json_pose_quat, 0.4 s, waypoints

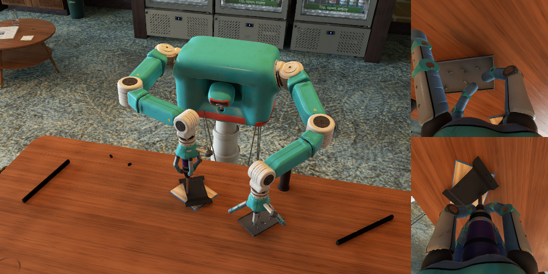R 484 -27 146, 0 1 -100, 57 -82 -1, 27, tips 0 -18 123, 20 0 122, 0 22 122, -20 0 122. L 562 254 45, 0 0 -100, 100 -1 0, 15, tips 0 14 111, 96 0 109, 0 -14 111, -97 0 108. Base. Camera 1620 368 1156, -78 -23 -58, -28 96 1
{"right": {"position": [0.484, -0.027, 0.146], "rotation": [0.003, -0.955, -0.297, 0.000], "gripper": 0.027, "thumb": [0.000, -0.018, 0.123], "index": [0.020, 0.000, 0.122], "middle": [0.000, 0.022, 0.122], "ring": [-0.020, 0.000, 0.122]}, "left": {"position": [0.562, 0.254, 0.045], "rotation": [0.001, -0.712, -0.702, 0.001], "gripper": 0.015, "thumb": [0.000, 0.014, 0.111], "index": [0.096, 0.000, 0.109], "middle": [0.000, -0.014, 0.111], "ring": [-0.097, 0.000, 0.108]}, "base": [0.000, 0.000, 0.000]}

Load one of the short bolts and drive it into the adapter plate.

{"right": {"position": [0.484, -0.027, 0.142], "rotation": [0.004, -0.955, -0.297, 0.001], "gripper": 0.012, "thumb": [-0.001, 0.005, 0.109], "index": [-0.016, 0.010, 0.095], "middle": [-0.003, -0.019, 0.089], "ring": [0.019, 0.008, 0.089]}, "left": {"gripper": 0.014, "middle": [0.000, -0.013, 0.111]}}
